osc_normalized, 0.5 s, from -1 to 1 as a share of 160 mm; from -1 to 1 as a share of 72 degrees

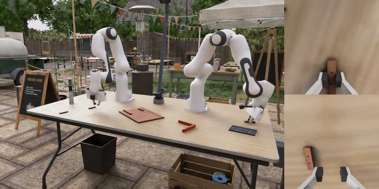R 420 -387 49, 0 0 -100, 14 99 0, 34. L 205 766 18, 10 -32 -94, -95 -30 0, 15. Camera 1811 738 511, -87 -44 -21, -45 89 0

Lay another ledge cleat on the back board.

[0.000, 0.000, 0.000, 0.000, 0.000, 0.000, 0.16, 0.361, -0.317, 0.250, 0.005, -0.003, -0.065, 0.99]
